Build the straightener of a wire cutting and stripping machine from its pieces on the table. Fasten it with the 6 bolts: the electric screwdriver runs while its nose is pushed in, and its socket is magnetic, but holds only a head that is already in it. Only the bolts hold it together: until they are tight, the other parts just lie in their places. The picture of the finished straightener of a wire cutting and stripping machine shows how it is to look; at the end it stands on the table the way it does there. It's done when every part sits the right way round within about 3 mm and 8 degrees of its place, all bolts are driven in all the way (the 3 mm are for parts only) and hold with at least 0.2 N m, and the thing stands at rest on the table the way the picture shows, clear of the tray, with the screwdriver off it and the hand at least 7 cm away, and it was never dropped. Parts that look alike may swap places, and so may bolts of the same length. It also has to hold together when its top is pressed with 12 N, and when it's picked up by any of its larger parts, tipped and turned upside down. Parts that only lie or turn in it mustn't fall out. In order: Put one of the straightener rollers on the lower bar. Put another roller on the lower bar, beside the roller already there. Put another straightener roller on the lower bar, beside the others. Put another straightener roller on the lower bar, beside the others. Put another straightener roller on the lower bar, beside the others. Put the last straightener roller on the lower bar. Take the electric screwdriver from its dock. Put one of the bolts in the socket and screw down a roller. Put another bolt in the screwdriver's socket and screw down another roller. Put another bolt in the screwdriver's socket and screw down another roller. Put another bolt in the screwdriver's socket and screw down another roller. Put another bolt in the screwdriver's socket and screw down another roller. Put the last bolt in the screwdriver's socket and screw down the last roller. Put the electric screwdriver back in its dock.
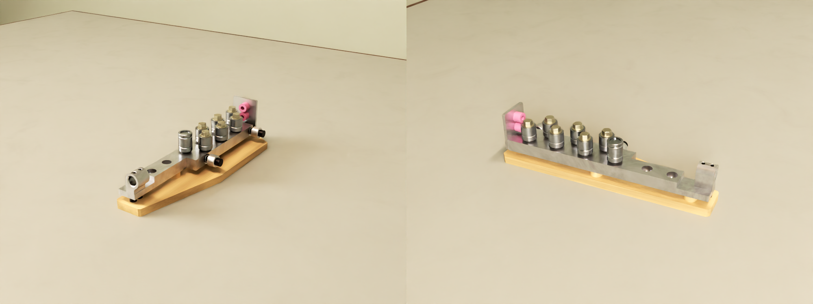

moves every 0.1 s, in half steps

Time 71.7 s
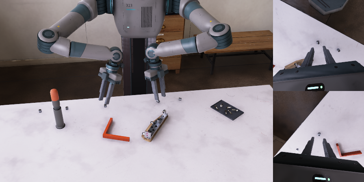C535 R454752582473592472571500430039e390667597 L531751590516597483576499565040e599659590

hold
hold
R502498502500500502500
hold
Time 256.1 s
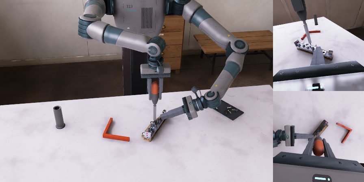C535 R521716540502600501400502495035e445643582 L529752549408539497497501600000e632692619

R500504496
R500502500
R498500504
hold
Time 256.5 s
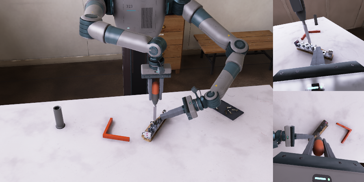C535 R521716540501600501400501495035e446643582 L529752549408539497497501600000e632692619

hold
hold
hold
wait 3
R496500502e506518498
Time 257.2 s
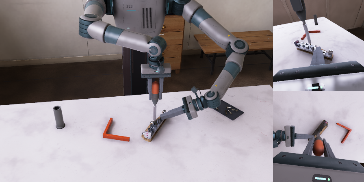C535 R521716540501600501400501495035e446642582 L529752549408539497497501600000e632692619

hold
R498500500
hold
R500498502
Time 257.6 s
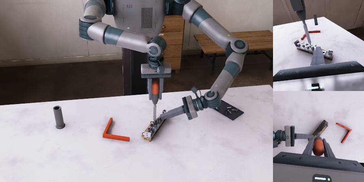C535 R521716540501600501400501495035e446644582 L529752549408539497497500600000e632692619

R498498504
R498500506
R496500506
R494498506
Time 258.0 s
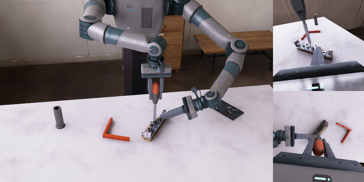C535 R521716540500600500400500496035e446644582 L529752549408539497497500600000e632692619

R492498504
R492500500
R494500498
R496498496
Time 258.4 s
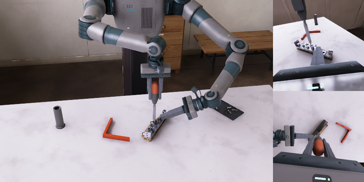C535 R520716540501600501400501495035e445644582 L529752549408539497497501600000e632692619

R500498496
R502500498
R504500500
R504498502
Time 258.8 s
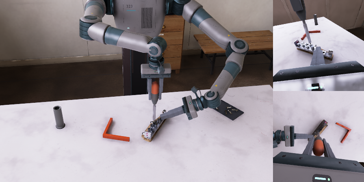C535 R521716540500600501400500496035e446644582 L529752549408539497497501600000e632692619

R504498506
R500498508
R496498508
R492498506
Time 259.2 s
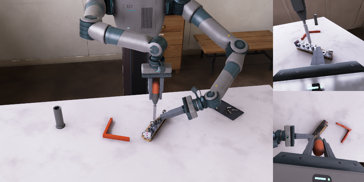C535 R521716541500600500400500496035e446644582 L529752549408539497497500600000e632692619

R492500504
R492500500
R494498496
R496500494
